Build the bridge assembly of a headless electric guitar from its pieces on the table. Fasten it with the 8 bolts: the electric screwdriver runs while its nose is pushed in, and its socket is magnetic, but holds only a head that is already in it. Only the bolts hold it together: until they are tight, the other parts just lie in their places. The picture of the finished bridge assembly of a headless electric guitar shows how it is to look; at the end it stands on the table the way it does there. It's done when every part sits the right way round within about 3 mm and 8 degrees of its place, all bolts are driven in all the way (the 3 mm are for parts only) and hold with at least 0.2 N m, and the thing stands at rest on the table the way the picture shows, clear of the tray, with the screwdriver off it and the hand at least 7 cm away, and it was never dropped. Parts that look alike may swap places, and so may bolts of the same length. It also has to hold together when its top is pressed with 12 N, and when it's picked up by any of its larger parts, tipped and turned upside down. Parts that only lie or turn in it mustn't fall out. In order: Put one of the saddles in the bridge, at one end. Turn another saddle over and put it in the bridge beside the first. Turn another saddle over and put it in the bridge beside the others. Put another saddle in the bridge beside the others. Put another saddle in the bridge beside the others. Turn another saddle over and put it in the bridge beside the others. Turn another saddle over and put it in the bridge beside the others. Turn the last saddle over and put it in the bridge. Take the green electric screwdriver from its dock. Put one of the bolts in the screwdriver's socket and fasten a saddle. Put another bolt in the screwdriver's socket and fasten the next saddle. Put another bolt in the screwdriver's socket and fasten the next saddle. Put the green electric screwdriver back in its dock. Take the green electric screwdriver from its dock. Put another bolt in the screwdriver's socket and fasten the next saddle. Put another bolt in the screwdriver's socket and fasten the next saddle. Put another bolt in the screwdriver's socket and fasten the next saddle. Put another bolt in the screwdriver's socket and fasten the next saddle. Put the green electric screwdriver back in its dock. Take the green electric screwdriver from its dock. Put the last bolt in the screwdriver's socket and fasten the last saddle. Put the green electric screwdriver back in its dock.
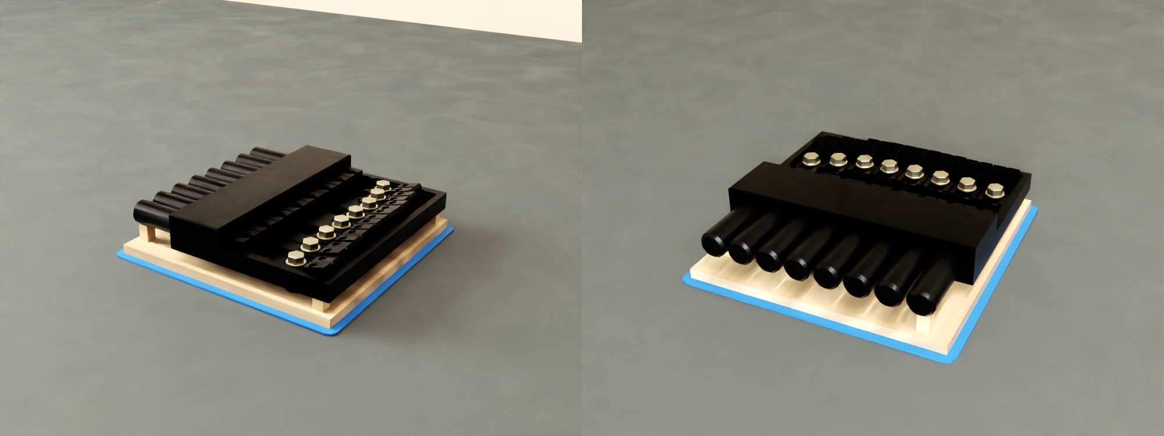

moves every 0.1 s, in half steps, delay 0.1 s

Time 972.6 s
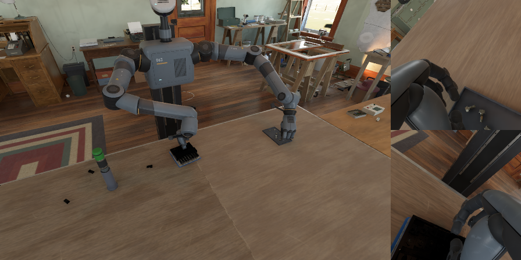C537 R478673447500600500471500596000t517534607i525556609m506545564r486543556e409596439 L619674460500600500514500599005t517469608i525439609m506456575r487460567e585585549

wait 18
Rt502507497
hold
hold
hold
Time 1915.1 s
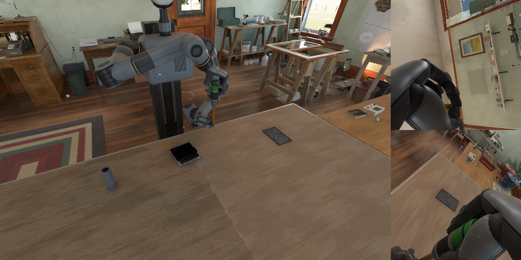C537 R520592443500600497595501532026t516518624i525560625m506561624r486542556e412570437 L519638439585507448541553574000t517462607i524450609m506456569r487458561e539640555

R484496486509532489500
R491498481512532492500
R500498480514532498500
R506500481514534504500t502530492
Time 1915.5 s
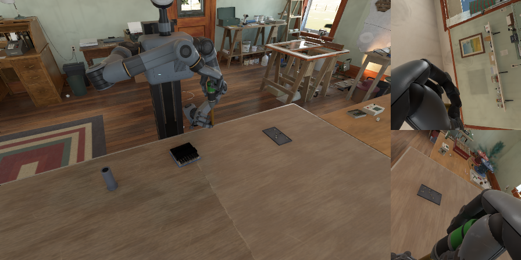C537 R517592441507600501599493507026t517518624i525560625m506561624r486542556e403572437 L518638439585507448541552574000t516462607i524450609m506456569r487458561e539641555

R512500483511534509500
R516500488508532512500
R519500496502532514500
R521500503498534514500
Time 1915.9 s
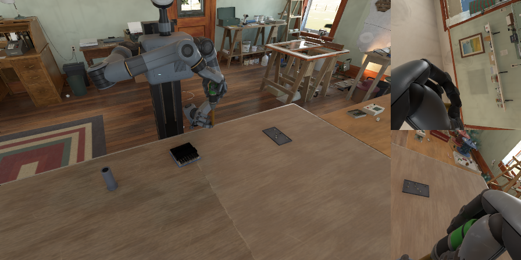C537 R520592437503600508598498482026t517518624i525560625m506561624r486542556e406570437 L519638439585507448541552574000t517462607i524450609m506456569r487458561e539641555

R516498509493534512500
R511498514487532510500
R504498519487524505500
R499498522487510501500
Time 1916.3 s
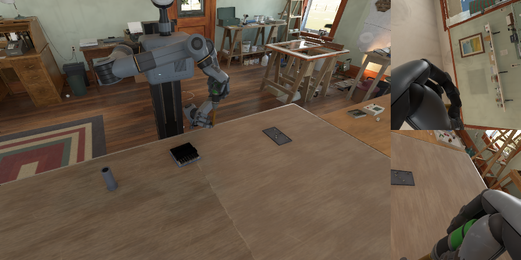C537 R523593438496600504591505458026t517518624i525560625m506561624r486542556e414566437 L519638439585507448541553574000t517462607i524450609m506456569r487458561e539641555

R492498518487502494500
R485498513491500491500
R482498507496500489500
R484498497502500490500
